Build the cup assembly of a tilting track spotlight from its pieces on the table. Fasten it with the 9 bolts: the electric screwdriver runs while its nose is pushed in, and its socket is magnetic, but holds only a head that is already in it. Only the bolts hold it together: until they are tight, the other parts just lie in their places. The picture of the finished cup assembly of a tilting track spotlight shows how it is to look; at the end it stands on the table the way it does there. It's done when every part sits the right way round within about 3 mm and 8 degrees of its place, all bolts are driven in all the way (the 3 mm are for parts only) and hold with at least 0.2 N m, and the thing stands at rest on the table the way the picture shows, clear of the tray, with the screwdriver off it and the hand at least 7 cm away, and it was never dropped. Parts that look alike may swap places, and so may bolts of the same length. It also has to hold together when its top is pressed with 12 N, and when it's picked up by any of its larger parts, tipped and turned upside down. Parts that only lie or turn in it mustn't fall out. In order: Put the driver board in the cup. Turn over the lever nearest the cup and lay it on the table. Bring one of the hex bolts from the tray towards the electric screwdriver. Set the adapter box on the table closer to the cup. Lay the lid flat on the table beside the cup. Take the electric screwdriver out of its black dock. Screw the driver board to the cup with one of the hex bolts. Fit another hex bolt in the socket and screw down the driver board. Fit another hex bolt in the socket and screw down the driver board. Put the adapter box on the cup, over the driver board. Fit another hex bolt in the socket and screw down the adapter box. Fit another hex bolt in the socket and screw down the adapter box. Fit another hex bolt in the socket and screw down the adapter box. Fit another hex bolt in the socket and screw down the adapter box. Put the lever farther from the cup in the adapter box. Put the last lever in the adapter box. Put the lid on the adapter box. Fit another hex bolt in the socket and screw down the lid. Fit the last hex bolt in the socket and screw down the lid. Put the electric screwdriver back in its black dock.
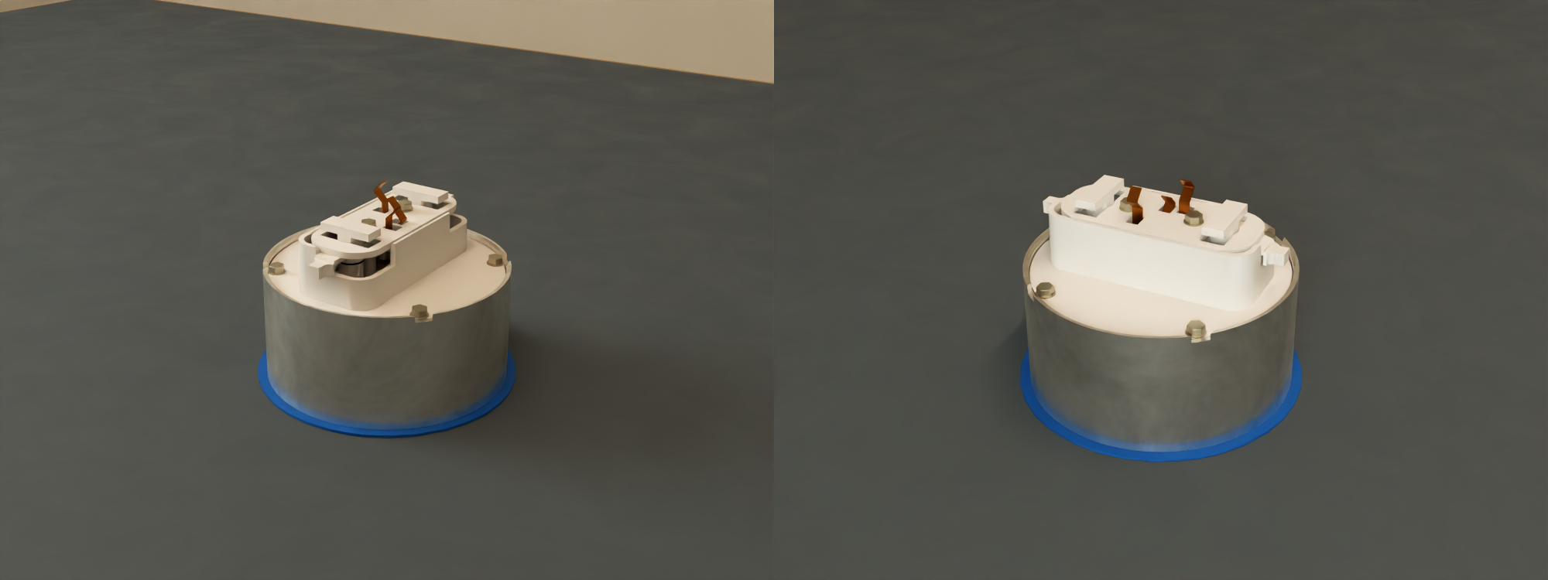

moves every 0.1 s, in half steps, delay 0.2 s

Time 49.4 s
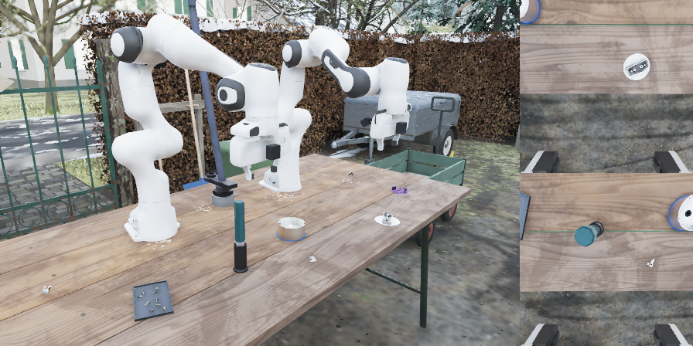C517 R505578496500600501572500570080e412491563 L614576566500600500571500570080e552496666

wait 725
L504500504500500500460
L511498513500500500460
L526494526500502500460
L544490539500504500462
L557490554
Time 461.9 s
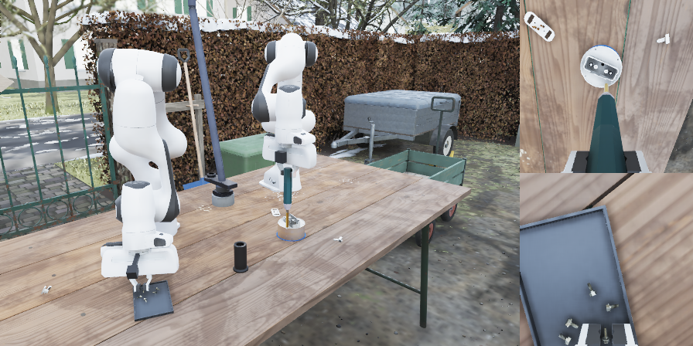C517 R423652469503596472401500489009e422509516 L526596551500600499577499436028e535497660

hold
hold
hold
hold
hold
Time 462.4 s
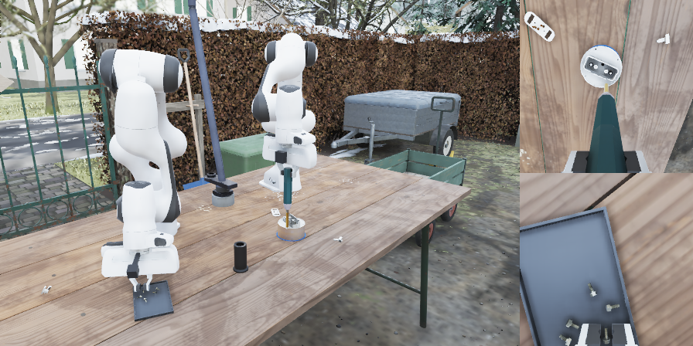C517 R423652469503596471401500489009e422509515 L526596551500600499577499436028e535497660

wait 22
R500504500 L500502500
R500508502 L498506500
R500508502 L498508500
R502506500 L498508502
R500506500 L500508500
R500506500
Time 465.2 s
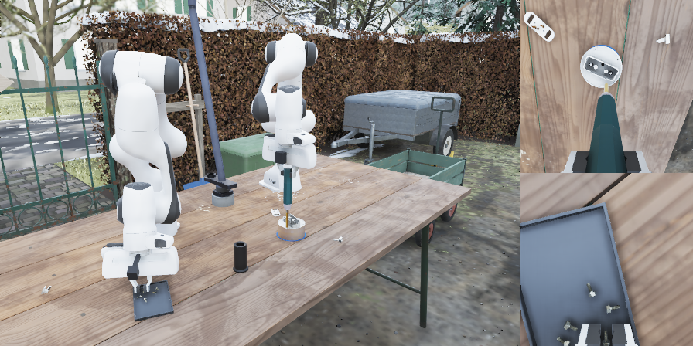C517 R423653469503596471401500489009e423510514 L526597551501600499577499436028e535497660

L500508500
R500502498
L500508502
hold
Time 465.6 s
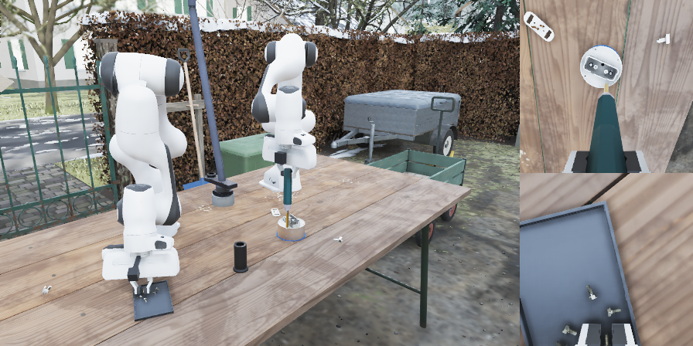C517 R423654469503596471401500489009e423511513 L526597551501600500577499436028e535497659

R500500500
L500506500
hold
hold
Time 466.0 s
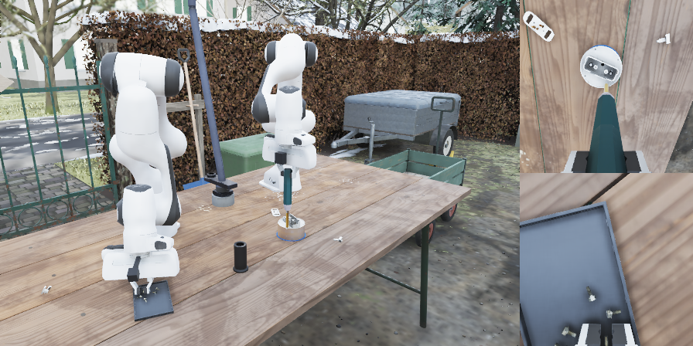C517 R423655469503596471401500489009e423511513 L526597551500600499577499436028e535497659

hold
L500508502
hold
hold
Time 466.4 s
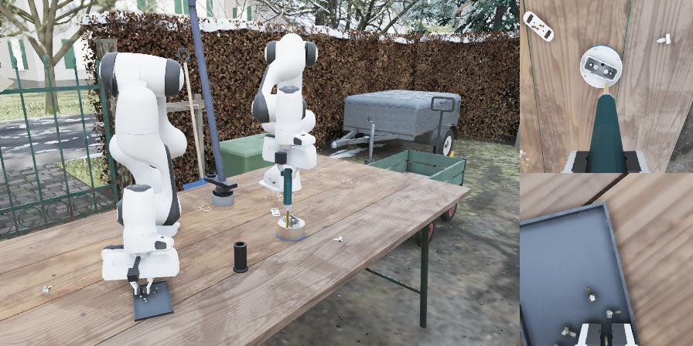C517 R423655469503596471401500489009e423511513 L526597551500600499577499436028e535497659

hold
L500508502
hold
hold
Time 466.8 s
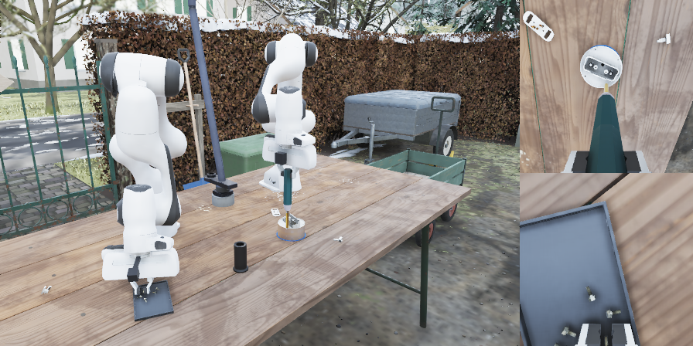C517 R423655469503596471401500489009e423511513 L526597551500600499577499436028e535497660

hold
hold
hold
hold
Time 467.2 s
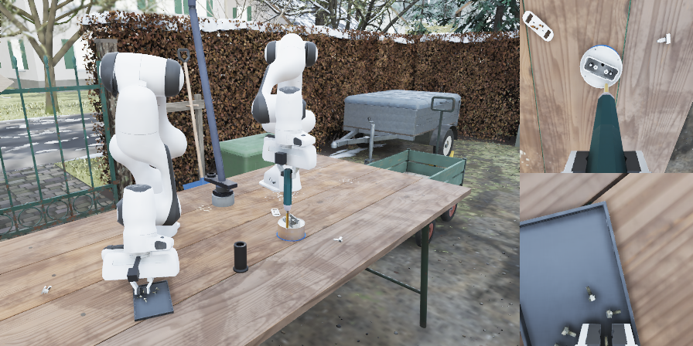C517 R423655469503596471401500489009e423511513 L526597551500600499577499436028e535497660

L502508500
hold
hold
hold
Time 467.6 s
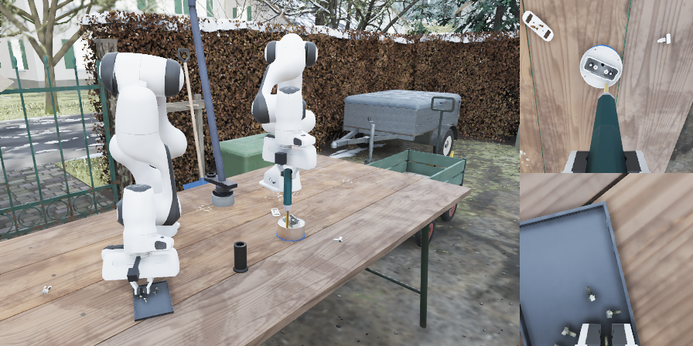C517 R423655469503596471401500489009e423511513 L527598551500600499577500436028e535497659

L500508500
hold
hold
L498506502
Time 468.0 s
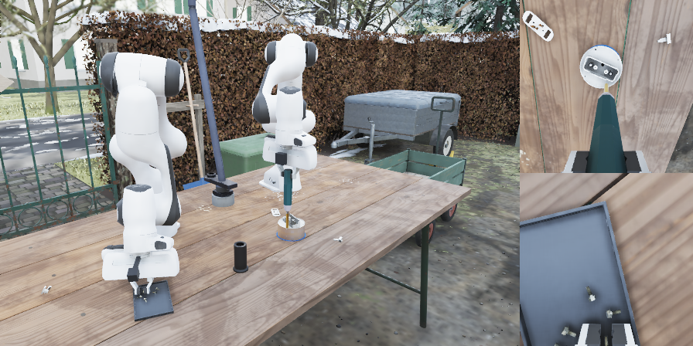C517 R423655469503596471401500489009e423511513 L527598551500600500577500436028e535497659

hold
hold
hold
hold
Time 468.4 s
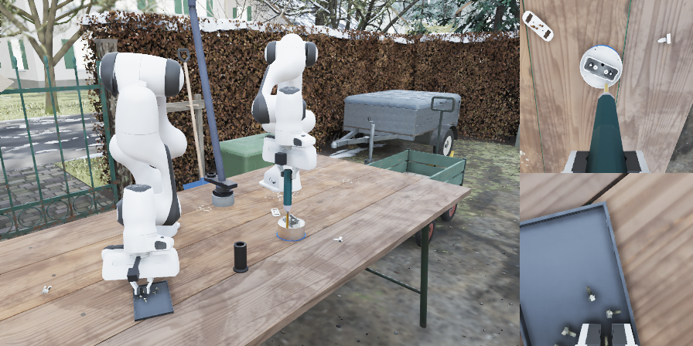C517 R423655469503596471401500489009e423511513 L526598551500600499577499436027e535497659

L500504500
L500502500
L500500500
L500500502
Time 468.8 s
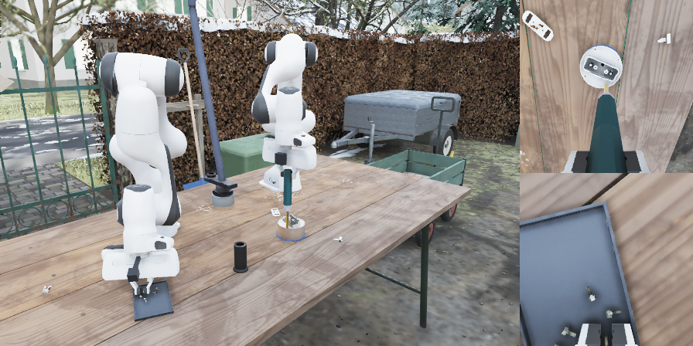C517 R423655469503596471401500489009e423511513 L526598551500600499577499436028e535497659

hold
hold
hold
L500506500
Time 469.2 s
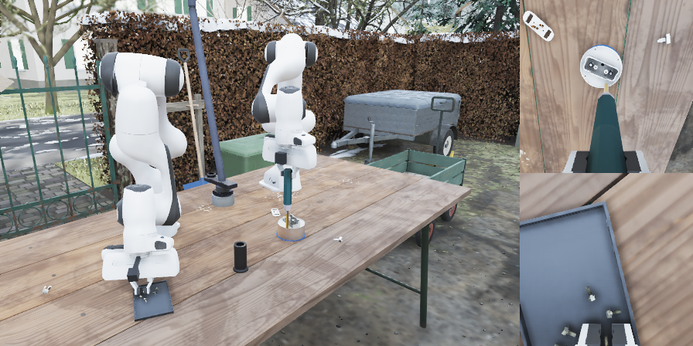C517 R423655469503596471401500489009e423511513 L526597551500600499577499436028e535497660

hold
L502508502
hold
L500508500
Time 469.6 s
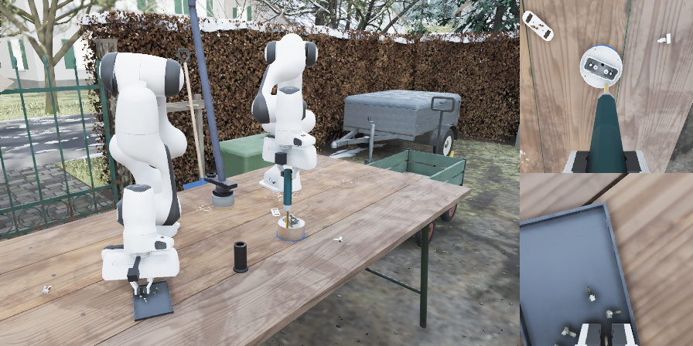C517 R423655469503596471401500489009e423511513 L526598551500600499577499436028e535497660

hold
hold
hold
hold
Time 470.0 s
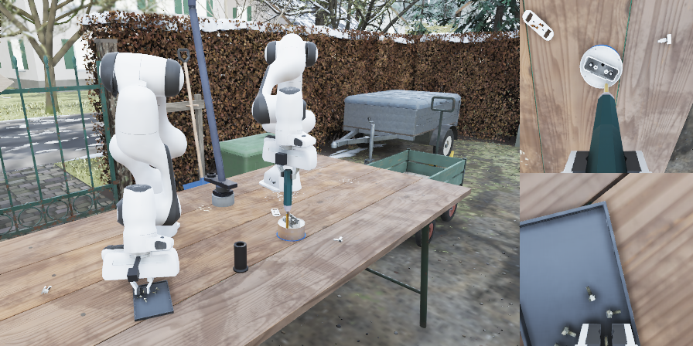C517 R423655469503596471401500489009e423511513 L527598551500600499577500436028e535497659

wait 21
R500500500500500500497
hold
hold
R500500500500500500504
R500500502
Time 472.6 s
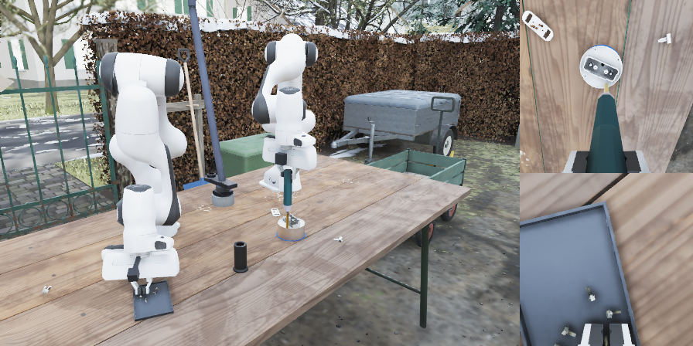C517 R423655469503596471401500489003e423511513 L527598551500600499577499436028e535497659

R500502506
R500502508
R500502506
hold
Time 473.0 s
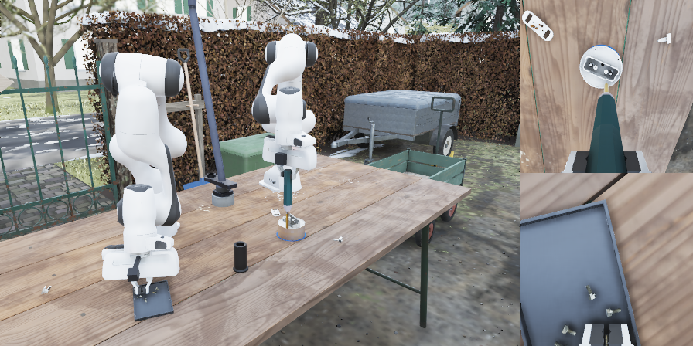C517 R423655469503596471401500489004e423511513 L527598551500600499577499436028e535497659

hold
R500500502500500500497
hold
R500500500
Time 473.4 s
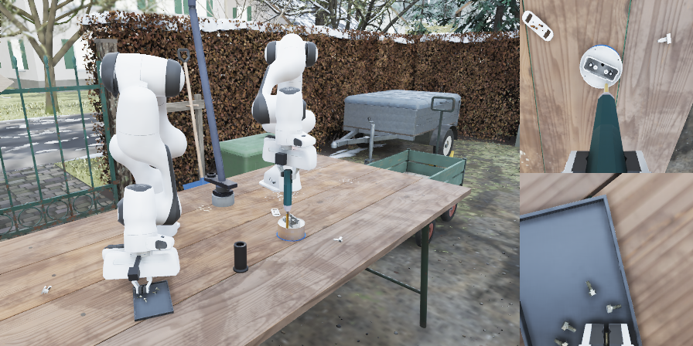C517 R423655470503596471401500489003e424511513 L527598551500600499577499436028e535497659

hold
hold
R500496500
R500494498500500500508
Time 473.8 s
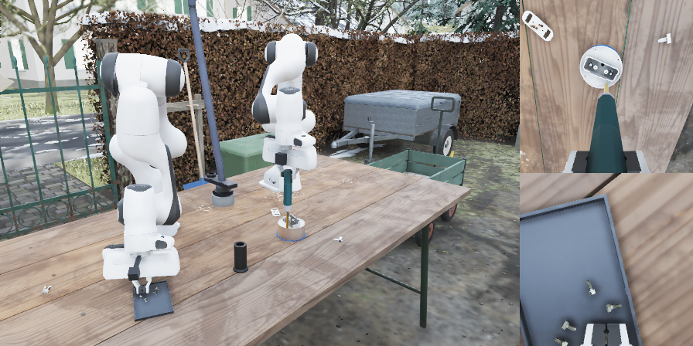C517 R423655470503596471401500489002e424511513 L527598551500600499577499436028e535497659

R500494498
hold
hold
hold
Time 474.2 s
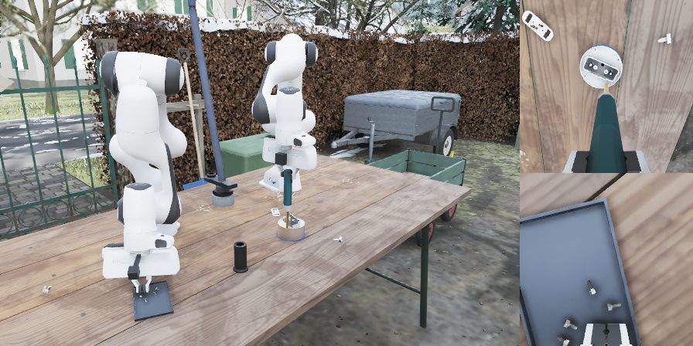C517 R423654470503596471401500489002e423510514 L527598551500600499577499436028e535497659

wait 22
R500500500500500500490
R500496500 L500506502500498500500
R500488500 L500506502500494500500
R508472500502502500500 L500502500500494500500
R516458503506504500500 L500496500
R530446506510506501500 L500492500
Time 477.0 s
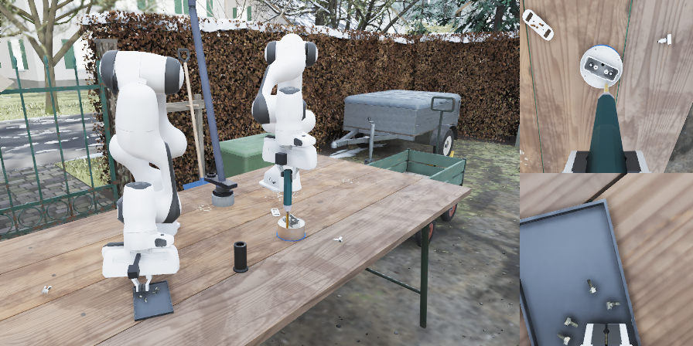C517 R423652470503596471401500489002e422508517 L526598551500600499578499438028e535497659

R542436509514510501500 L500492500
R555434511516512501500 L500486500
R565438518520514501500 L500484500
R571442520522516501500 L498486500
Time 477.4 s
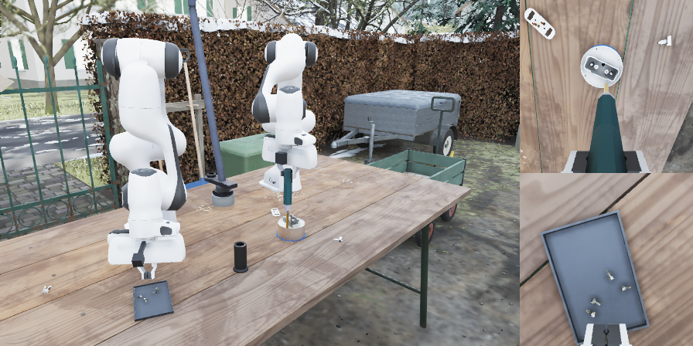C517 R430640471502597478400501495002e418497536 L527597551500600499579499438028e535497660

R579442523524518499500
R586438529526520498500
R592438534528522496500
R592438534530522494500
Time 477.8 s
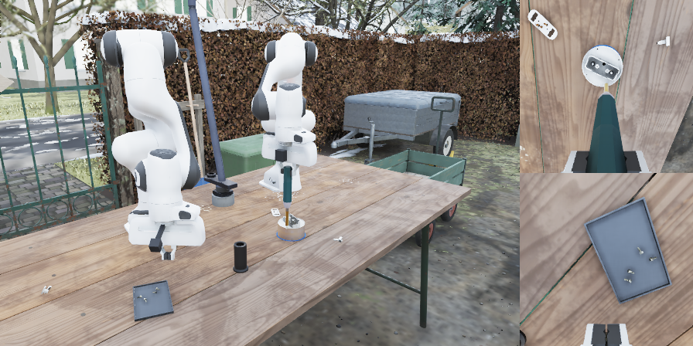C517 R446628476500600494400500509002e411493549 L526595551500600499579499438028e535497661

R590444538533522492500
R590450542533524492500 L500496500
R589456548533526490500
R589462552533526486500
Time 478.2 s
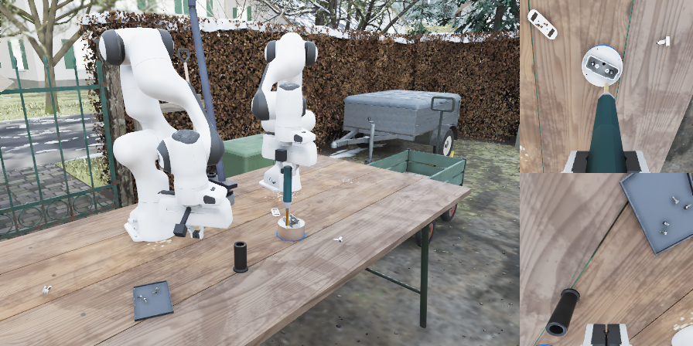C517 R465616484505599515403501526002e410492553 L526595551500600499579499438028e535497661

R587474557533526484500
R587482559533528484500
R586490561533530482500
R584496563533530478500
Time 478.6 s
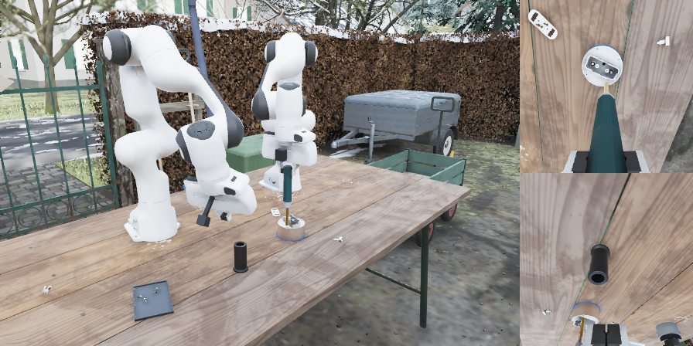C517 R484609496518592535411501545002e413492553 L526595551500600499579499438028e535497661

R576506571532528476500
R567514576530528476500
R563526584528530476500
R561534586526530476500
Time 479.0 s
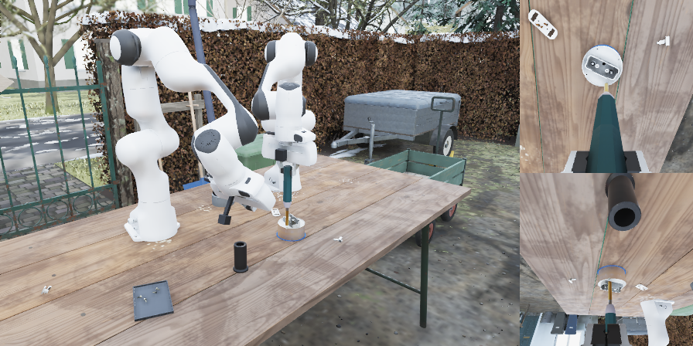C517 R501608510540577549422501563002e418493552 L526595551500600499579499438028e535497661

R553540583521526477500
R544540573517522479500
R531536558515518483500
R522528541511514487500
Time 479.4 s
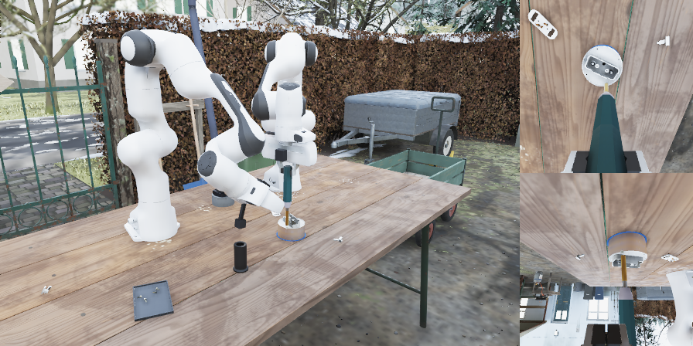C517 R513615528562560550437501577002e426494553 L526595551500600499579499438028e535497661

R511516521506508492500
R502506506
hold
hold
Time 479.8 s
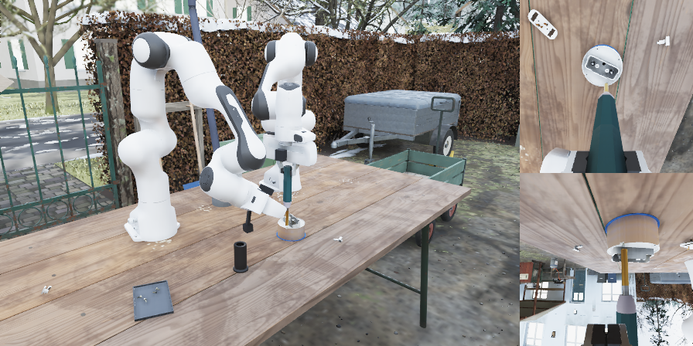C517 R517619536571551548444500583002e431496552 L526595551500600499579499438028e535497661

hold
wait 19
L502494500
L502486500
L500470500
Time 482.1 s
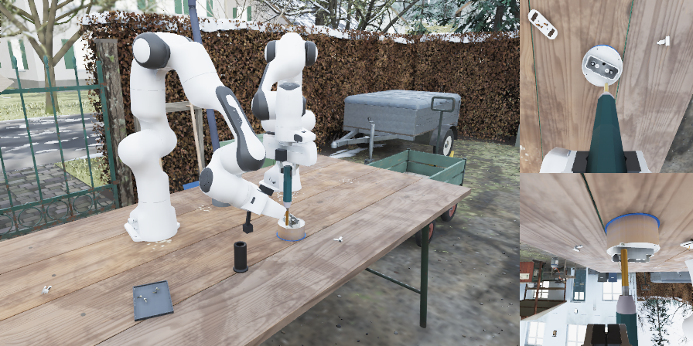C517 R517620536571551549443500582002e431496552 L526595551500600499579499438028e535496661

L498452498
L496434494
L495424488500502500500
L489418481500504500500
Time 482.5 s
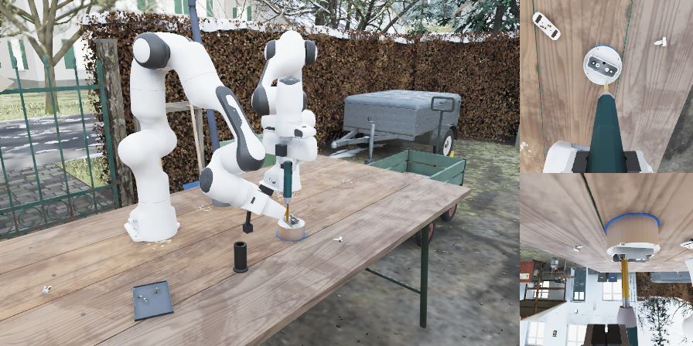C517 R517620536571551549443500582002e431496552 L526587551500600499579499438028e535495664

L481416477500506498500
L474428468
L468446460500504500500
L469468458
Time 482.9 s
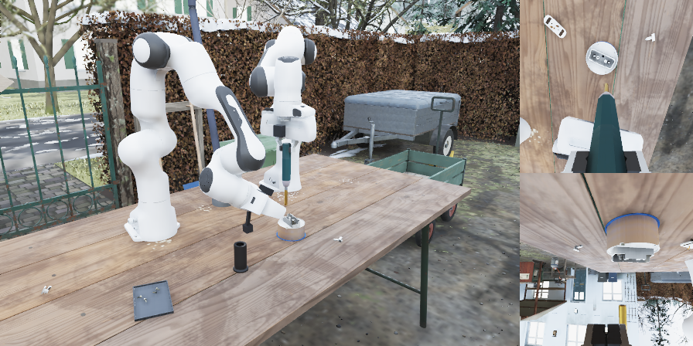C517 R517620536571551549443500582002e431496552 L523570546501600499577499436028e534496663

L470482460
L476496466
L482504473
L489504485
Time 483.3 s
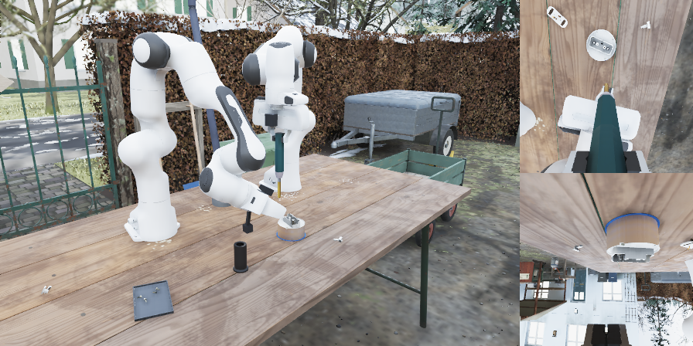C517 R517620536571551549443500582002e431496552 L517564538500600500576499435028e534499655

L496500494
hold
hold
hold
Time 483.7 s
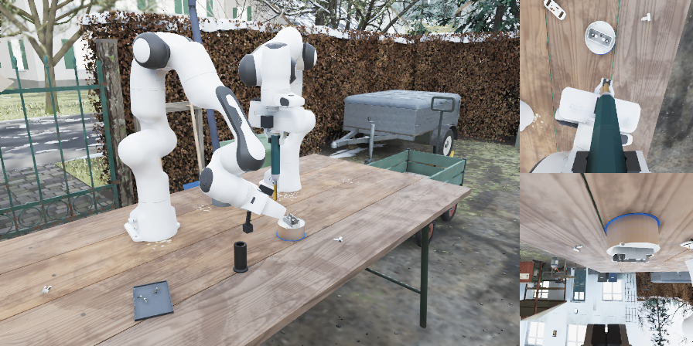C517 R517620536571551549443500582002e431496552 L515565535500600499576499435028e533500653

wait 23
L500500502500506498500
L500500504500512498500
L498500506498522498500
L498500508496530496500
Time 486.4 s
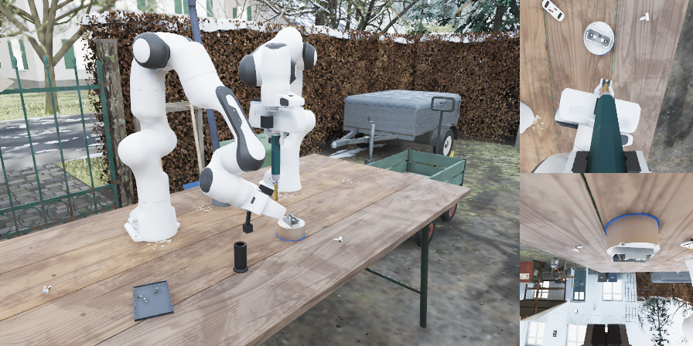C517 R517620536571551549443500582002e431496552 L515565535501600499573499431028e533500654

L497502510496534496500
L499504510498534496500
L500502508498532496500
L497504510498532496500
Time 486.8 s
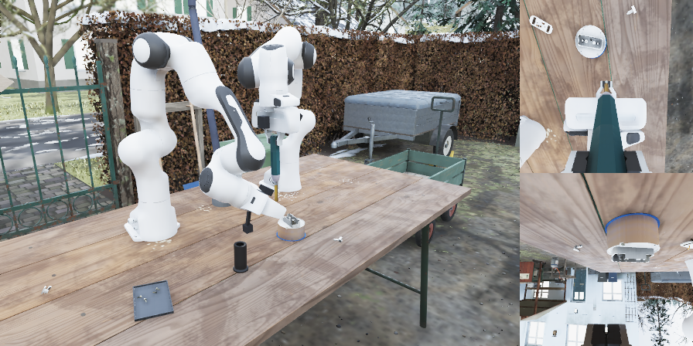C517 R517620536571551549443500582002e431496552 L515566537504600496554495416028e533498656

L498504508498524498500
L500506504500514498500
L502506502
L502504500500502500500
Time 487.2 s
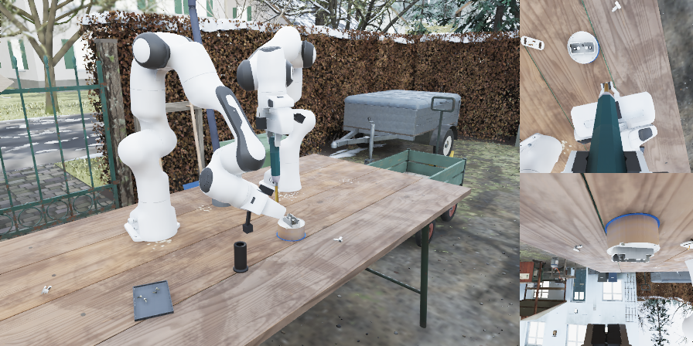C517 R517620536571551549443500582002e431496552 L514567539505600495537493407028e533498658

hold
L500500498
L500502498
L500504498
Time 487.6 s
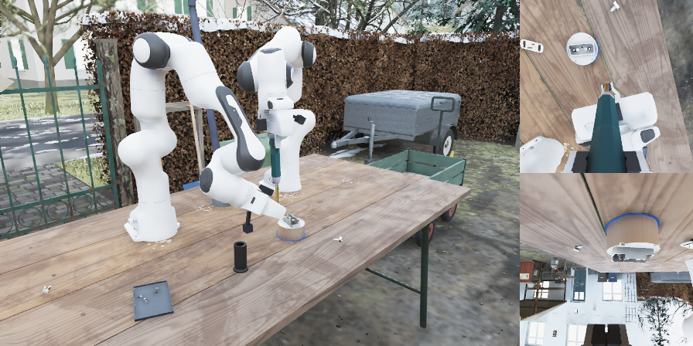C517 R517620536571551549443500582002e431496552 L515568538505600495536493407028e533498658

L500502500
hold
hold
hold
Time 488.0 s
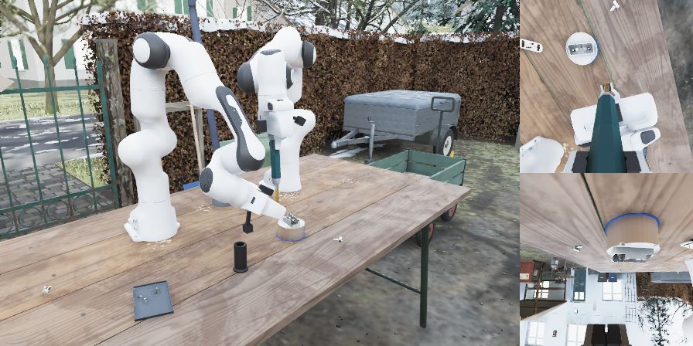C517 R517620536571551549443500582002e431496552 L515569538505600495537493407028e533498658

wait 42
R500500500500500500514
R500500500500500500508
hold
hold
hold
hold
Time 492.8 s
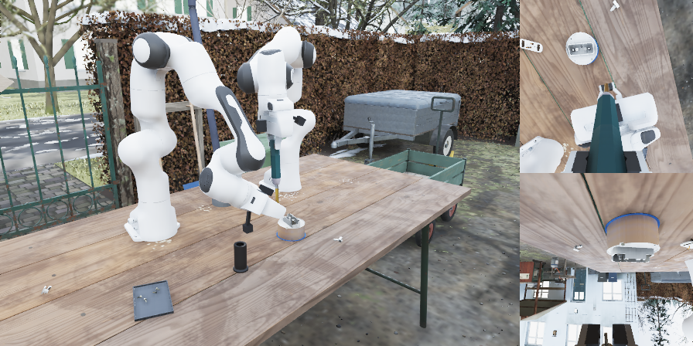C517 R517620536571551549443500582009e431496552 L515569538505600495537493407028e533498658

R498498498 L502494502
R492496494 L506492506
R487490483500502502500 L511492515
R484486465498502506500 L518500529502500502500
R487482445497504512500 L527510544
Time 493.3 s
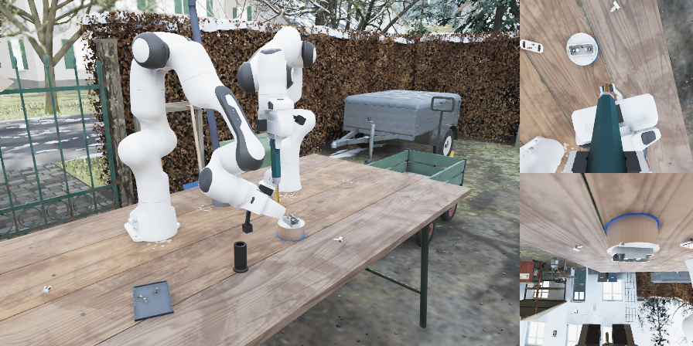C517 R516619535571551549444500583009e429495552 L515568539505600495536493407028e533497660

R490480427497506520500 L537524558502500502500
R495480412496510528500 L544534571504500502500
R498482400498514534500 L549538577506500504500
R498488394500520538500 L549540577
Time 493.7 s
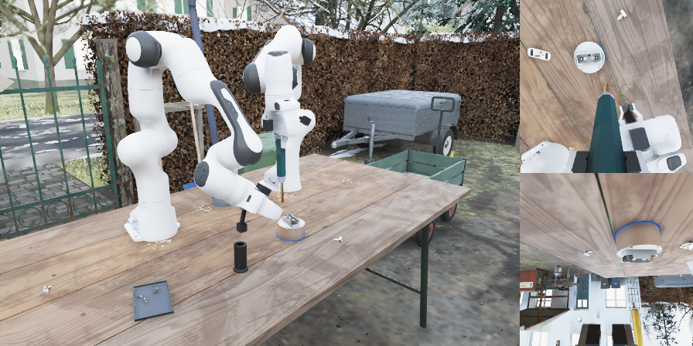C517 R513615522566560545447495585009e426494551 L522572550503600496536495407028e534494670

R495494391502528540500 L546544571504500502500
R487502391503536542500 L538546560504500502500
R482504395505542542500 L529548544
R480506401509548543500 L518546527
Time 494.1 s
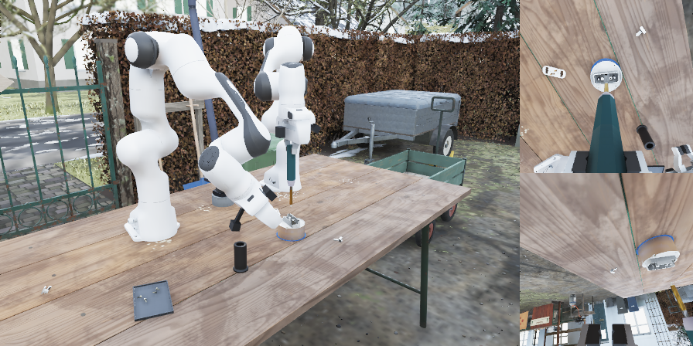C517 R512613499553577536466481592009e429496547 L532582566500600498536498407028e533492681

R476506408510554541500 L509544513502500500500
R471508420510560539500 L502536504
R468510432510562535500 L500524502
R463514442510562531500 L500512500
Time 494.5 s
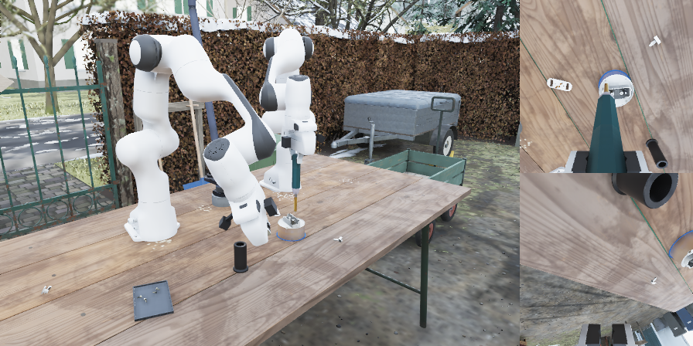C517 R507614478538589525509469595009e434499543 L535592571500600499536499407028e534492680

R461514452510564529500
R458512459508566527500e516506499 L500500500
R458512463509566525500
R456514467509566521500
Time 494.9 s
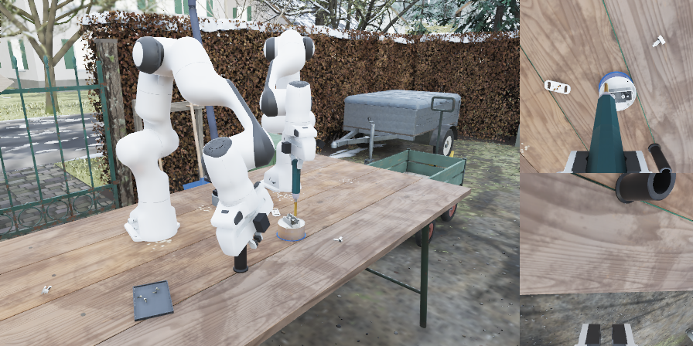C517 R500617466527595517559470575009e438501541 L535594571500600499536499407028e534492679

R454516473507568518500
R455518477505568518500
R455520479505568518500
R453522481507568516500
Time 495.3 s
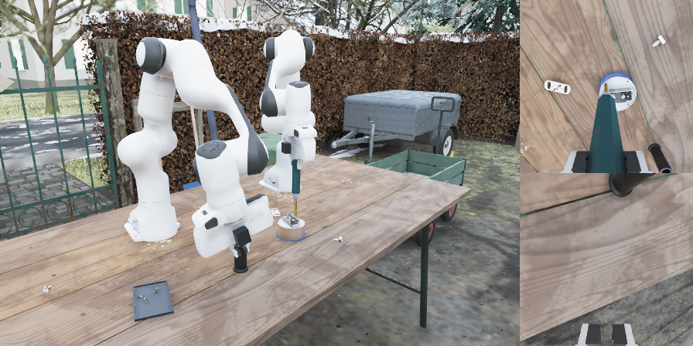C517 R490620459519598511592478534009e440502541 L535595571500600499536499407028e534492679

R453522485505568512500
R453520489503570510500
R452520493503570510500e514506505
R452520495503570510500
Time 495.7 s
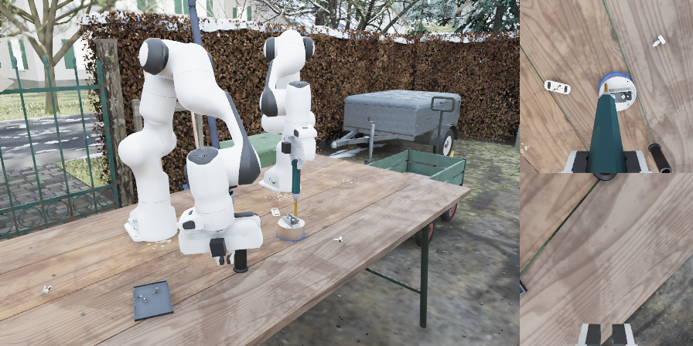C517 R480624455513599507598489482009e442503540 L535594571500600499536499407028e534492679

R450520495503570510500
R450520495503570510500
R448522497501568510500
R448520497502570508500
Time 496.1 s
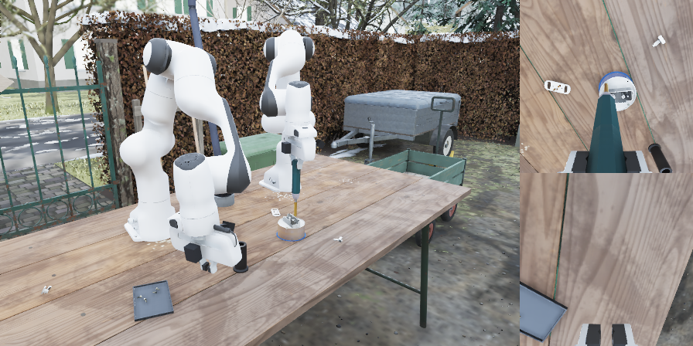C517 R469628454509600504575496434009e445504541 L535594571500600499536499407028e534492679

R448522503502570506500
R448522505502570504500e522512503
R447522507502570504500
R449520507500570506500
